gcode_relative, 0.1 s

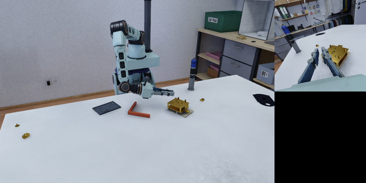R 545 20 90, 23 95 -19, 97 -24 0, 14. Base. Camera 1581 -581 663, -85 32 -43, 36 93 -1

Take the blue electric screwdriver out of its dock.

G4 P0
